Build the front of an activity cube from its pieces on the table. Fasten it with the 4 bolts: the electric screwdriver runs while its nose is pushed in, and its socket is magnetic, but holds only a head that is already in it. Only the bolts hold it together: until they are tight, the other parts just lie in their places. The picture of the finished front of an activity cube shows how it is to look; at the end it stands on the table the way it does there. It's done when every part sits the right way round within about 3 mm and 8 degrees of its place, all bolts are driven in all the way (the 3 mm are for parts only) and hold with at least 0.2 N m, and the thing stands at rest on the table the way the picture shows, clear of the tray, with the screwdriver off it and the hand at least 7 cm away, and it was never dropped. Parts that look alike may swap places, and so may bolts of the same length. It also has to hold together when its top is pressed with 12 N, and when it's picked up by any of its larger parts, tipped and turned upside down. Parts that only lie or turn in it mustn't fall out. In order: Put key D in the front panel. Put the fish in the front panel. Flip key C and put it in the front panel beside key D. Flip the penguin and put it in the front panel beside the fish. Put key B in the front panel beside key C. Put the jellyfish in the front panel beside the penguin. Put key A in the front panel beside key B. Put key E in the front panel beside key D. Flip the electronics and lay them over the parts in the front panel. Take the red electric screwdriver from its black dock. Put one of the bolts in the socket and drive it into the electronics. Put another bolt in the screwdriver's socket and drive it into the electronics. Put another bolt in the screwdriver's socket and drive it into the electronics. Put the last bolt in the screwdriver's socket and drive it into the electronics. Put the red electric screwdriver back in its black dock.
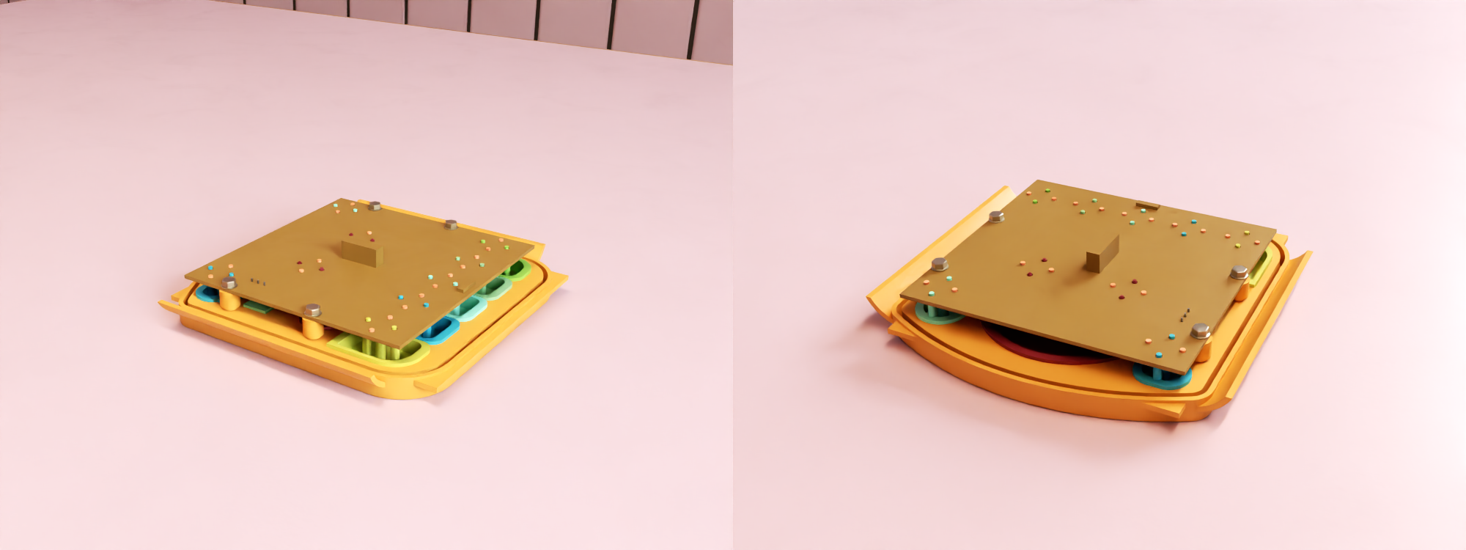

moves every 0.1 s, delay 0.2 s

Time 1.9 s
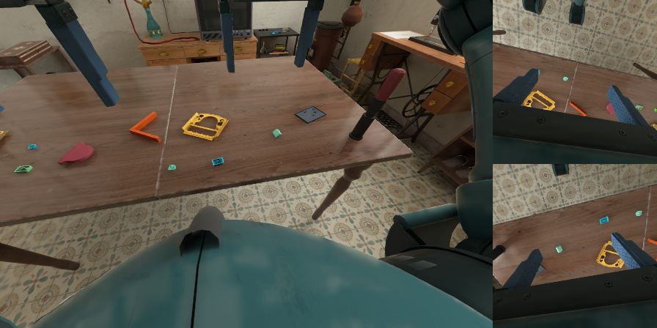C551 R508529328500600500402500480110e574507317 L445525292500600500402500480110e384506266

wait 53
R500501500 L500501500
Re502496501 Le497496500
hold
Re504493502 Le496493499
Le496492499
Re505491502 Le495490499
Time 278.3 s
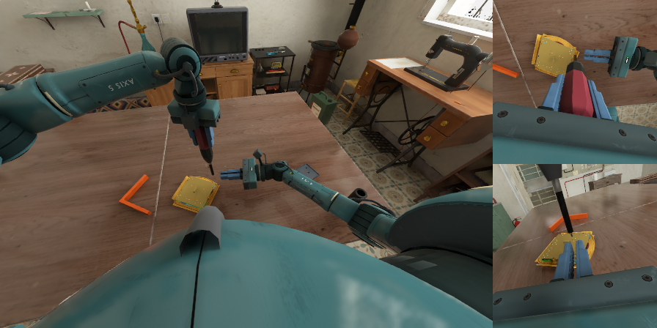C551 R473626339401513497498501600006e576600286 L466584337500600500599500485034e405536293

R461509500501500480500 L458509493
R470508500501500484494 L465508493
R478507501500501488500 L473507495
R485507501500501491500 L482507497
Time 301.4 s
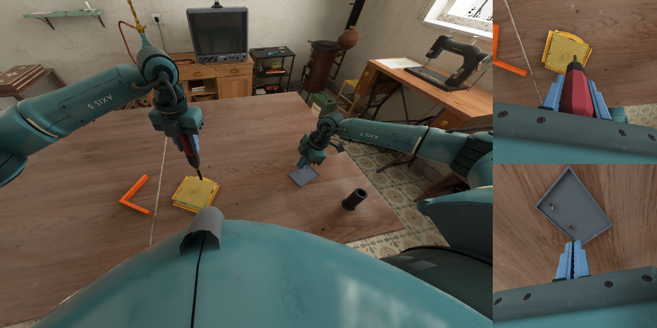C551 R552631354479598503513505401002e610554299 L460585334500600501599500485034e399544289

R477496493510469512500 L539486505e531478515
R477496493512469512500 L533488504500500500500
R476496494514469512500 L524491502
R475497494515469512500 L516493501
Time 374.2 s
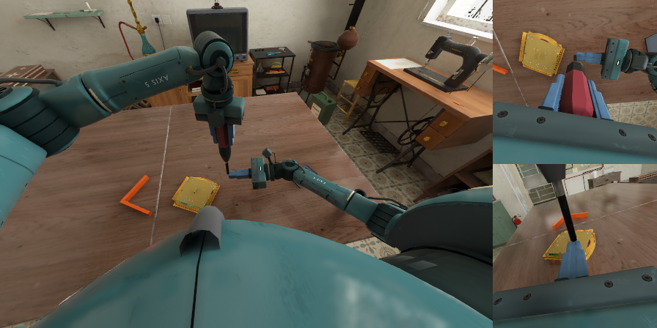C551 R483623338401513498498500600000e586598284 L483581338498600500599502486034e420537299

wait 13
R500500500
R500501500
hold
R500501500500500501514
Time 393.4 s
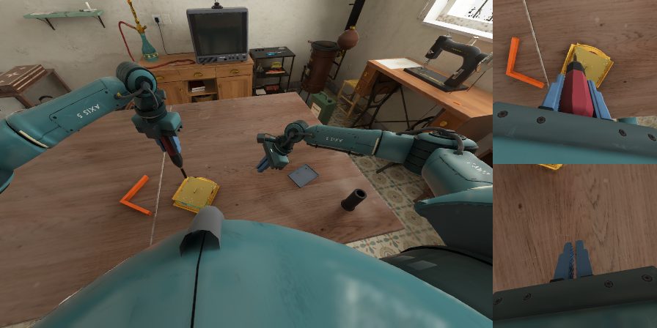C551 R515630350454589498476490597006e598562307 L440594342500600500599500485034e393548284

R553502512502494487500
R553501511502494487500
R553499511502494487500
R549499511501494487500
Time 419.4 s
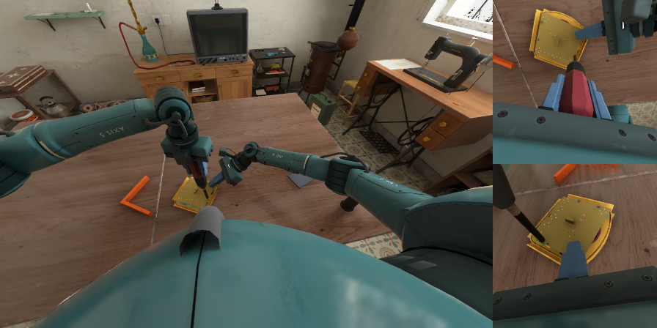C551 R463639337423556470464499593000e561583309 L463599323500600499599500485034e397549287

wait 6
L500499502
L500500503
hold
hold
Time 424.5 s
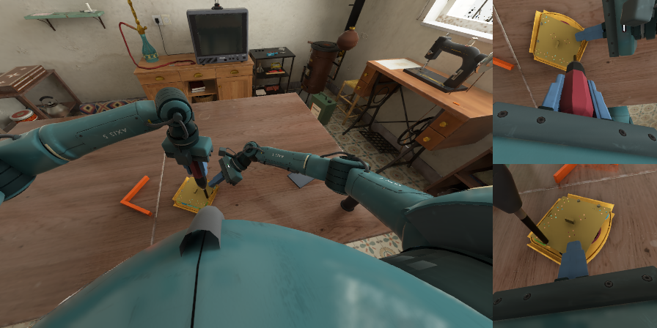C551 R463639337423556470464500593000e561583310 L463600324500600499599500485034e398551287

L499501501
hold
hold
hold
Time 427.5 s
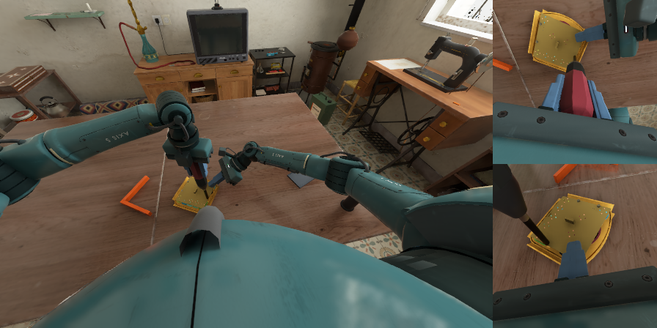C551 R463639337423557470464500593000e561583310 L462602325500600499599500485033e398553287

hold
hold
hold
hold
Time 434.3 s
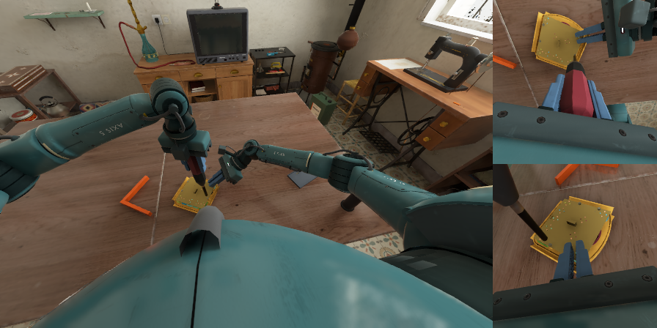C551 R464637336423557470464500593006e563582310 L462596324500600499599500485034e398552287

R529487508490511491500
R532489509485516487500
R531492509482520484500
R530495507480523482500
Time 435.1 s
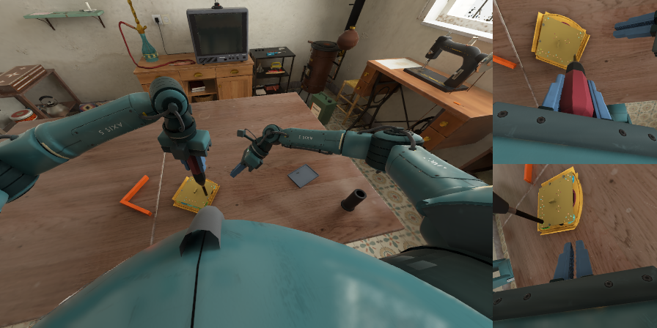C551 R487629343435573478516542589006e581566314 L462595324500600499599500485034e398552287

R529500506484527484500
R529501506485527484500
R529501507486528484500
R529502507487529485500
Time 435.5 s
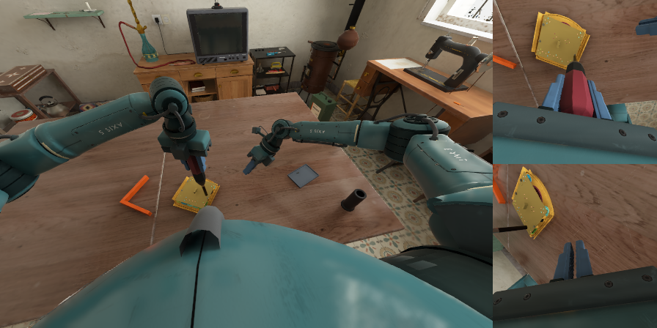C551 R500629345446582482559552562006e587559315 L462595324500600499599500485034e398552287

R530502507488530486500
R530502506489531486500
R530502507491531486500e507484499
R530502507492531487500
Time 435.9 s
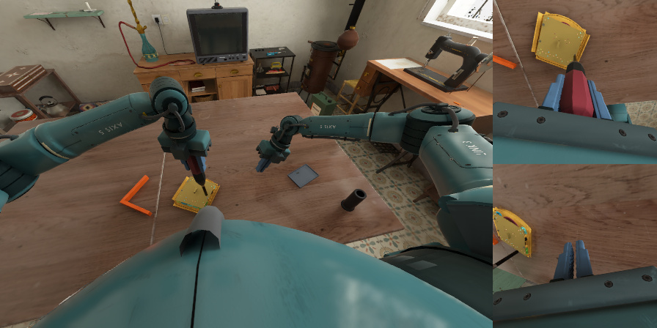C551 R513630348458590487588544518006e591552314 L462595324500600499599500485034e398552287

R529502506492531487500
R530502506493532488500
R530501507495533488500
R530501506496533488500
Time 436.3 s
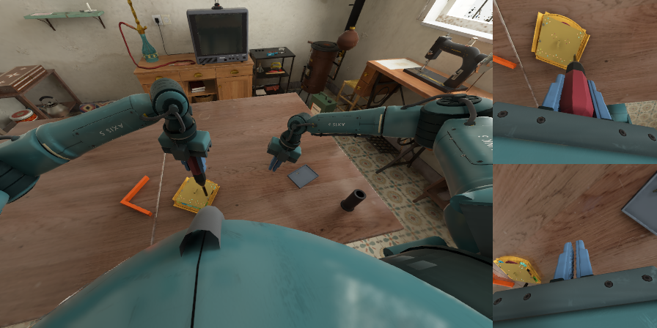C551 R526632351472596492592525470006e594547313 L462596324500600499599500485034e398552287

R530500506497533489500
R530499506499533490500
R529500506499533490500e504491498
R526501506499530491500
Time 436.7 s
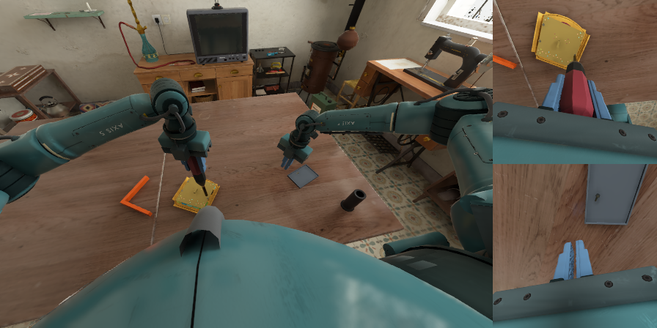C551 R540632354485599497568508427006e598543312 L462596324500600499599500485034e398552287

R522503506500525492500
R515507503500516494500
R507509501500508497500
R503508500
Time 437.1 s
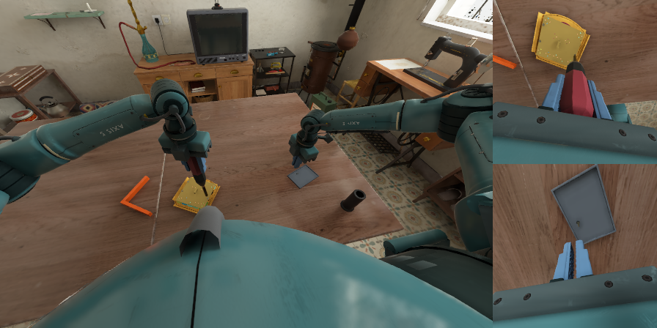C551 R550633357498600500534501406006e599541311 L462596324500600499599500485034e398552287

hold
hold
hold
hold
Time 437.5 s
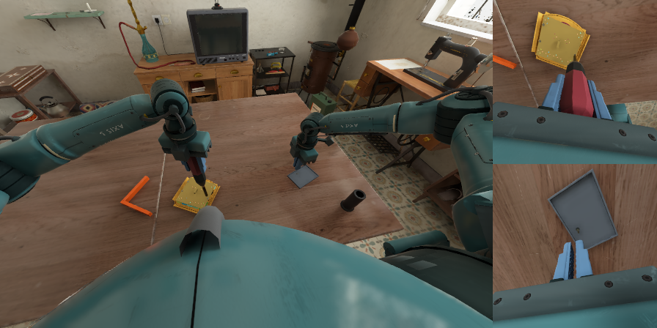C551 R552636357499600500529500404006e598542311 L462596324500600499599500485034e398552287

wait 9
R502504501
R505508502500501500500
R507512502
R507514502500501500500
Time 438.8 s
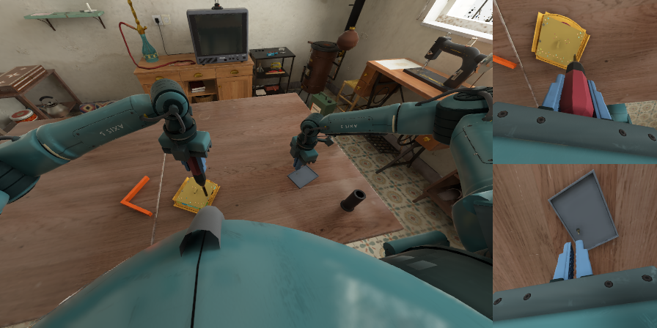C551 R552637357499600500529500404006e598543311 L462596324500600499599500485034e398552287

R505513501
R502509501
R501505500
hold
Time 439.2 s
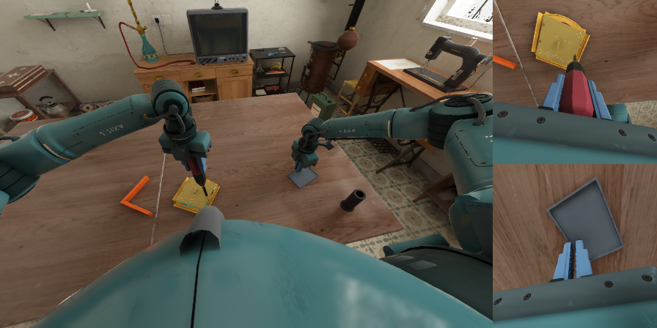C551 R555642358499600500528500404006e597546311 L462596324500600499599500485034e398552287

R500500500
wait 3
R500501500
R500502500
R500503500
hold
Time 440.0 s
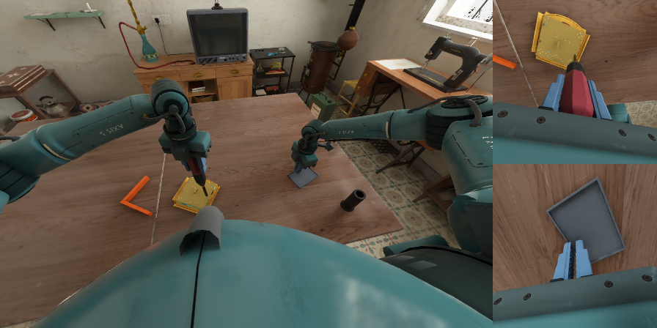C551 R555643358500600500528500404006e597546312 L462596324500600499599500485034e398552287

R500502499
R500502499
R500500500
hold
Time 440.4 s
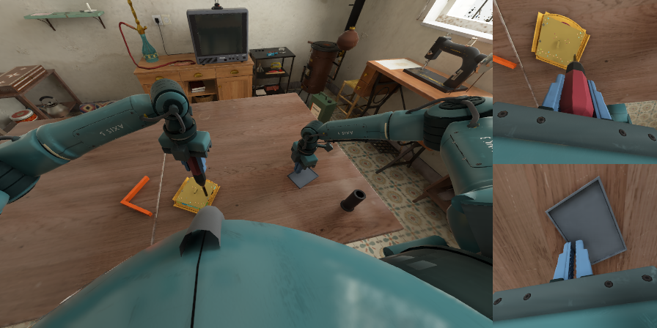C551 R555644358499600500528500404006e597547312 L462596324500600499599500485034e398552287

hold
hold
hold
hold
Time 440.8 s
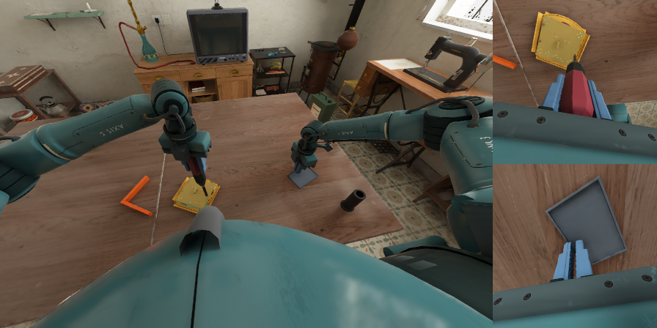C551 R555644358500600500528500404006e597547312 L462596324500600499599500485034e398552287

hold
R500500499
R501500498
R501500497
R501501497
R501501497
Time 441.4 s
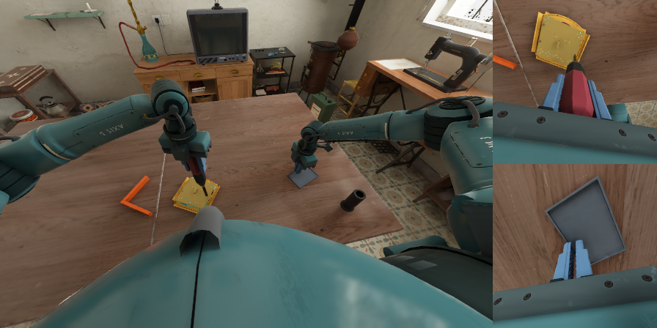C551 R555644358499600500528500404006e597547312 L462596324500600499599500485034e398552287

R502501496
R502501496
R501500496
R501500497
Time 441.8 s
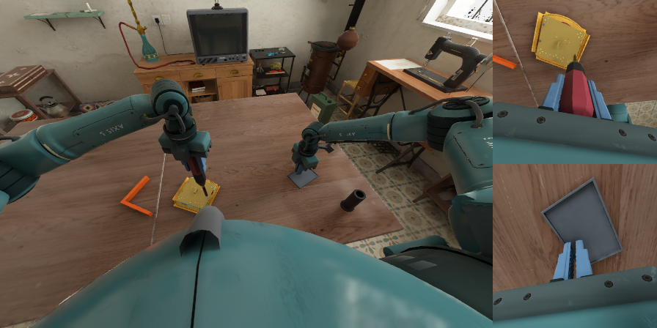C551 R555644357500600500528500404006e598547311 L462596324500600499599500485034e398552287

R501501497
R501501497
hold
R501501499
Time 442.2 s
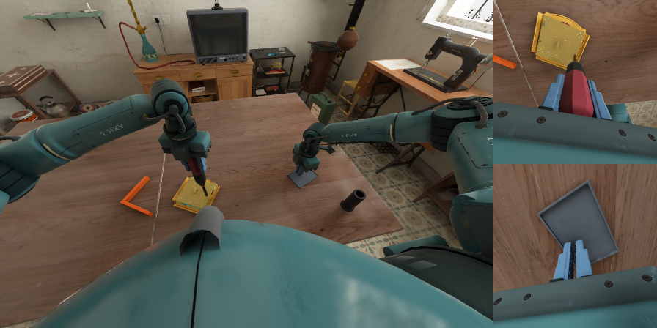C551 R556644355499600500528500404006e599546310 L462596324500600499599500485034e398552287

hold
hold
Re506516492
hold
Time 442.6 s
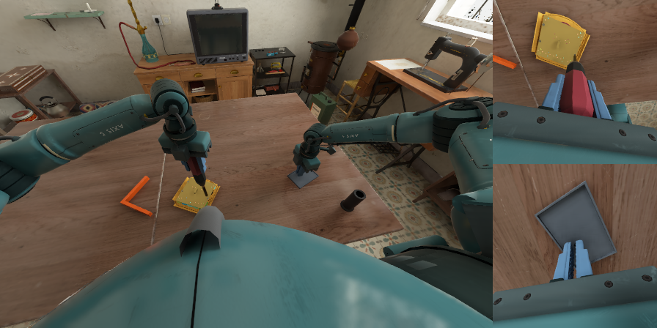C551 R556644355500600500528500404006e600546310 L462596324500600499599500485034e398552287

R501500500
R500496501
R499492500
R495490497
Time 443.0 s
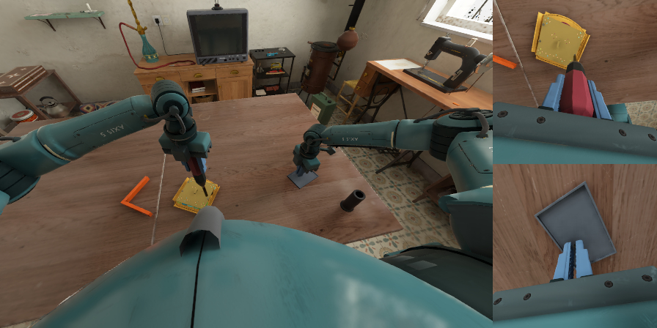C551 R556645355500600500528500404006e601551308 L462597324500600499599500485034e398552287

R490491495
R490493496
R493495497
hold
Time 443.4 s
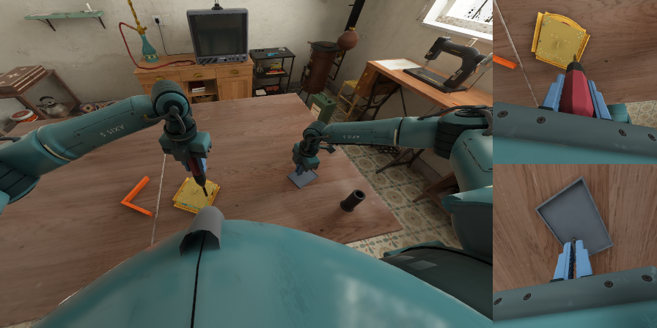C551 R554641353499600500528500404006e602549308 L462597324500600499599500485034e398552287

R499499499500501500500
R500500500
hold
hold
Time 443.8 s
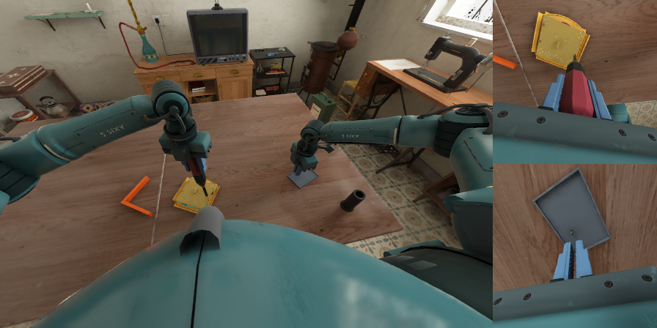C551 R552640353500600500528500404006e601549308 L462597324500600499599500485034e398552287

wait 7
R500501500500498500500
R501503500500496500500
R501505500500494500500
R502505500500494500500
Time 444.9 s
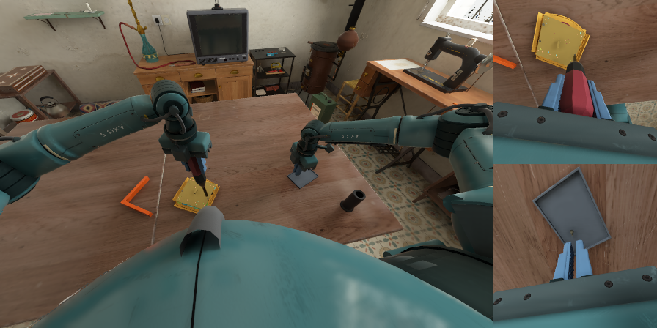C551 R552640353500600500529500404006e601549308 L462597324500600499599500485034e398552287

R502505501500494500500
R502505501500493500500
R501505500500494500500
R500505500
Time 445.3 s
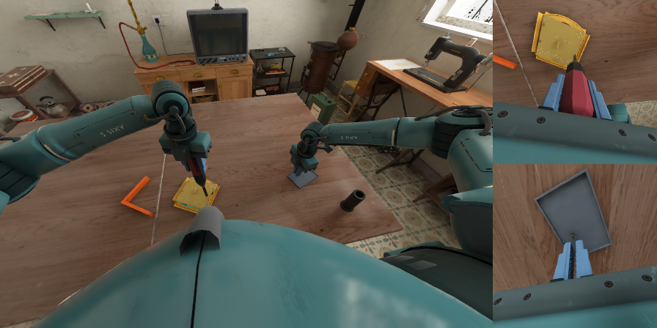C551 R553642353500600500537500407006e601550308 L462597324500600499599500485034e398552287

R500505500
R500505500
R500505500
R500505500
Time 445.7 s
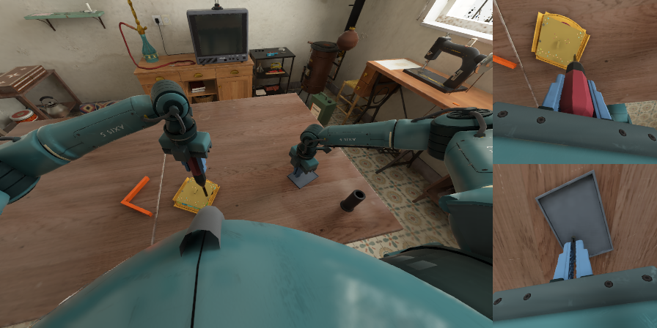C551 R553644353500600500542500409006e600551309 L462597324500600499599500485034e398552287

R500504500
R500502500
R500500500
hold
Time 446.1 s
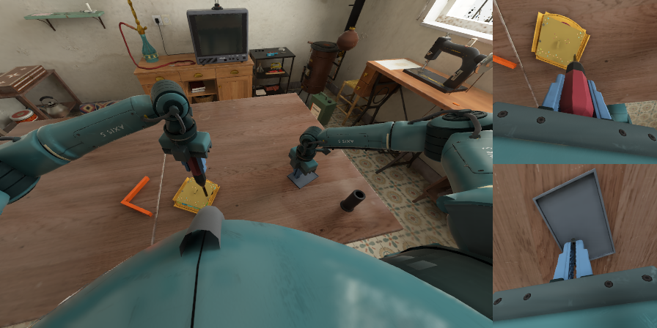C551 R553646353500600500542500409006e600552309 L462597324500600499599500485034e398552287

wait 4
R500500500500500500494
hold
hold
hold
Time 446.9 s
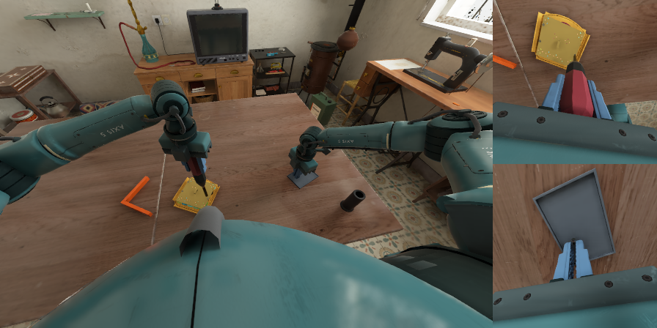C551 R553646353500600500542500409003e600552309 L462597324500600499599500485034e398552287

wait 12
R500496500 L503497501
R500489500 L507493504
R495482499501494503500 L513487508
R488476497502484508500 L519482512
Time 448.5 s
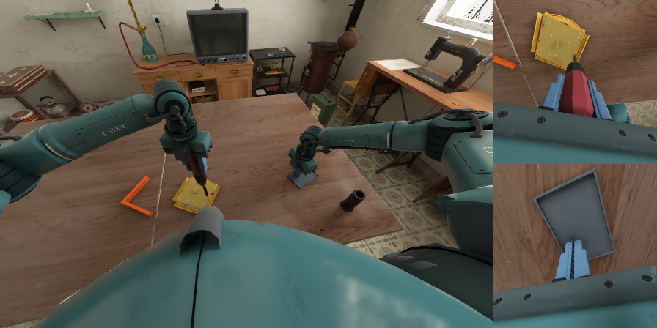C551 R553645353500600500542500409002e600552309 L463596325500600499599499485034e399552287

R481477496504476511500 L526478515e525481518
R476483495505471514500 L530475518e529474519
R474489493505469515500 L529475518
R474491493506469515500 L525477516501500500500
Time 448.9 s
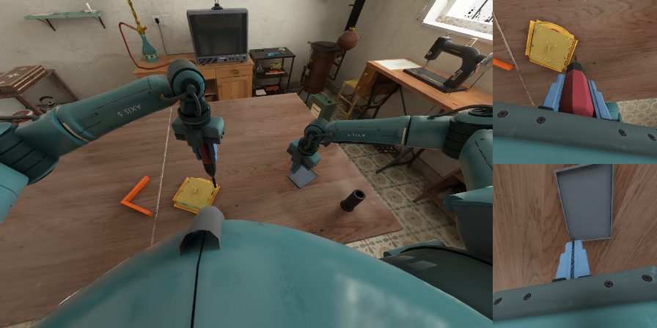C551 R547635352487599503564510424002e604548306 L473588330500600498599500485034e407547293

R474493493509469514500 L519482512
R475494493511470514500 L513488508
R474495492512470515500 L508493505
R474496494514470516500e502507496 L503496502
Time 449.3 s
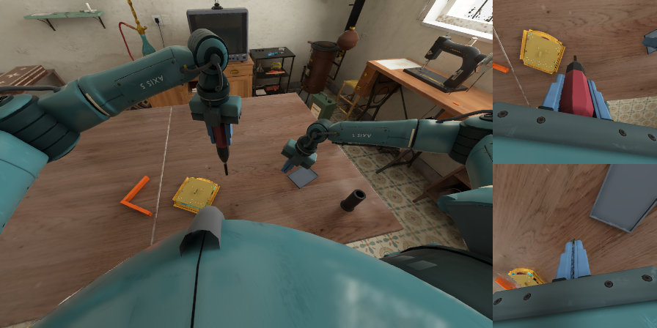C551 R535632349464593502587534463002e607549303 L482580337500600499599500485034e418539299

R475497494516471515500
R475497493518473515500 L499499500500499500500
R474498493519474515500
R475498494521475515500
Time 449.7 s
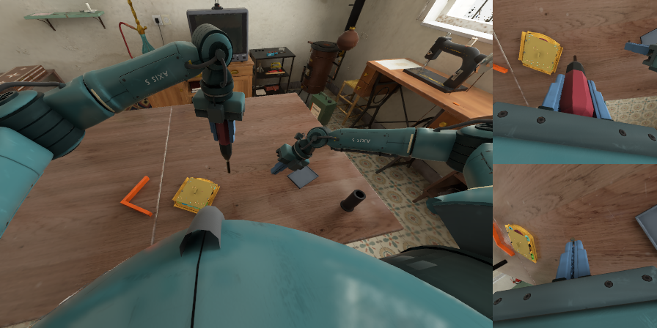C551 R524630346443582501582556512002e608553302 L484579338500600499599500485034e421538300

R475498494523476515500
R476498493524477515500
R476498493525479515500
R476497493526481515500
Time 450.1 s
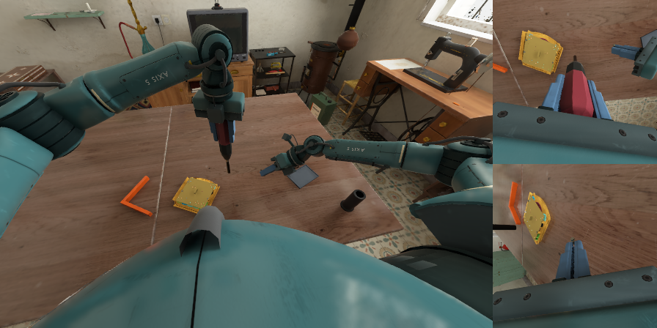C551 R513629343426567501555560558002e607561299 L484579338500600499599500486034e421539300

R476496493527482515500
R475495493528483516500
R476495494528485515500
R475495493528487514500
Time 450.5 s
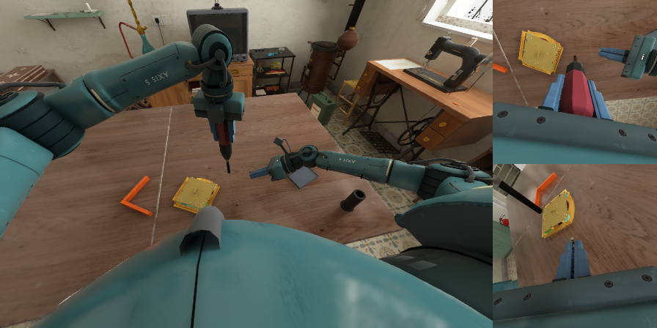C551 R502628340412548500522539589002e604573295 L484579338500600499599500485034e421539300

R474495494523490512500
R474496495516493509500
R476496497509496505500
R481498498
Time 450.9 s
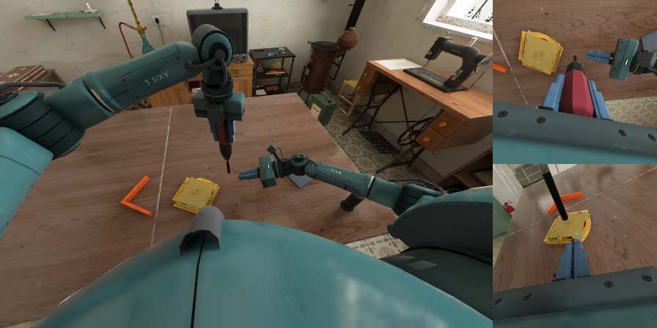C551 R491626338405530499500506600002e597585290 L484579338500600499599500485034e421539300

R489499499501499500500
hold
R499499500
R500499500
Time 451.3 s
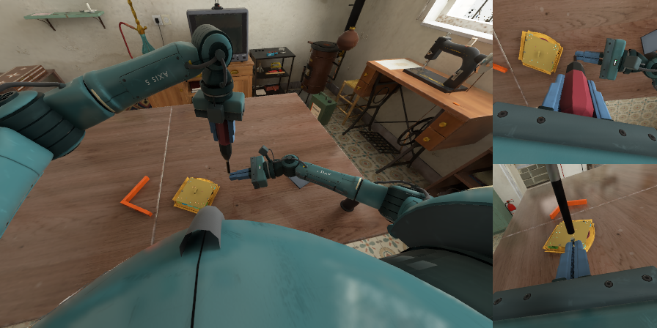C551 R484625337404527497497500600002e592589291 L484579338500600499599500486034e421539300

hold
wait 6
L500499499
L500500499
L500501500
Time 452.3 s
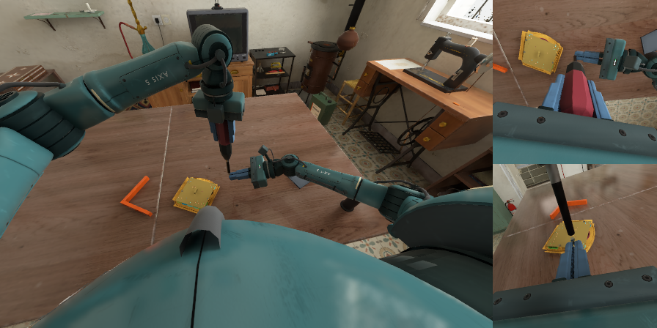C551 R484625337404527497497500600002e592589291 L484579338500600499599500485034e421539300

L500502500
L501501499
L501501499
L500501499
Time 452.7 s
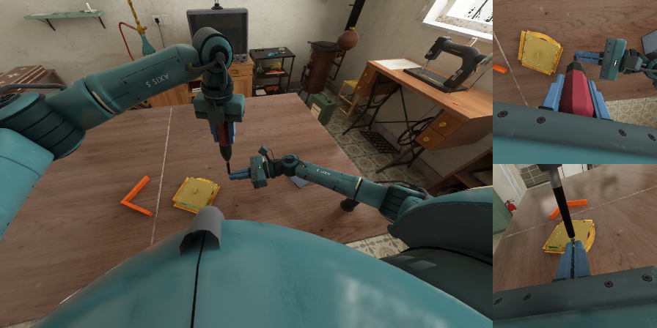C551 R484625337404527497497500600002e592589291 L484580338500600499599500486034e421539300

L500501500
L500501500
L500501499
L500501499
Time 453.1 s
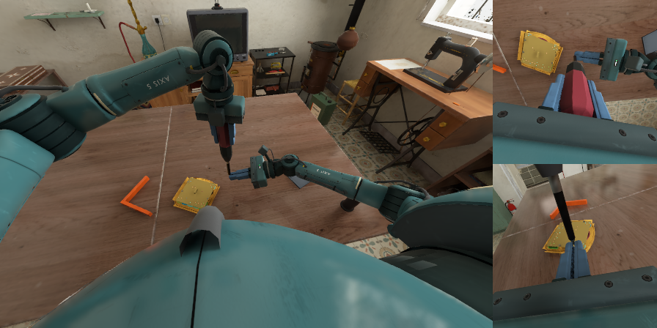C551 R484625337404527497497500600002e592589291 L484581338500600499599500486034e421540300

L500502499
L500501500
hold
hold
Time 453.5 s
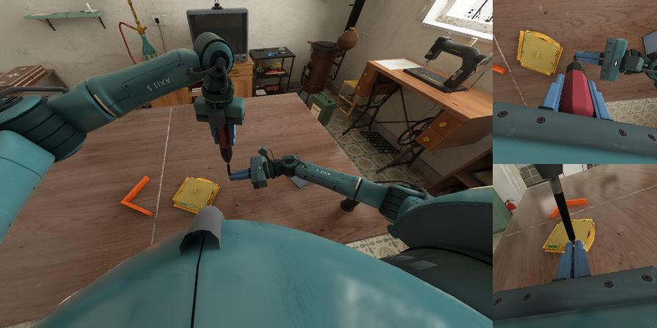C551 R484625337404528497497501600002e592589291 L484582337500600499599500485034e420540299

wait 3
Le500494500
hold
L500502499
L500505499
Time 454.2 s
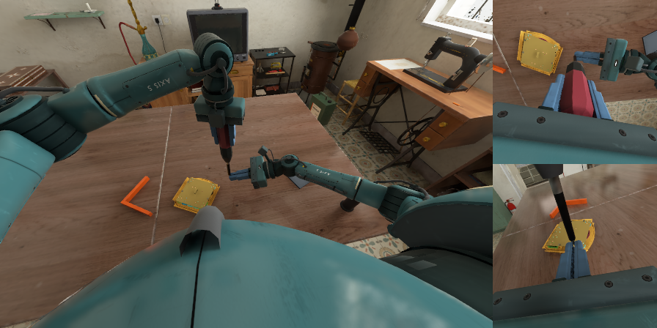C551 R484626337404528497497500600002e591589291 L484583337500600499599500485034e420540299

hold
L501503499
L501503499
L500503499
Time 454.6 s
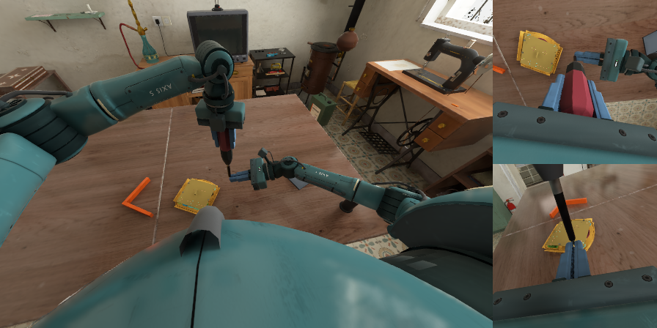C551 R484628337404528497497501600002e591590291 L484585337500600499599500486033e420541299

hold
L500502499
hold
hold
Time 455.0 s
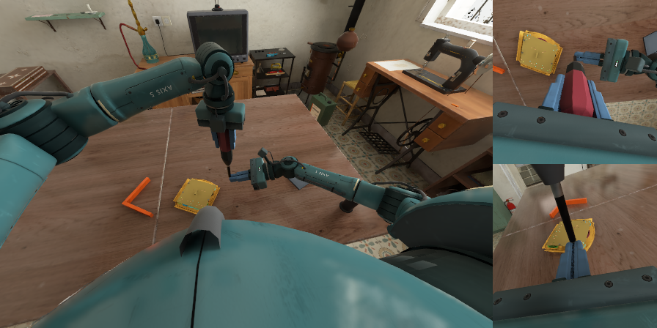C551 R484628337404528497497500600002e591590291 L484585337500600500599500486034e420541299

hold
hold
R500497500500501505500
R499497500500501510500
R498497500500500513500
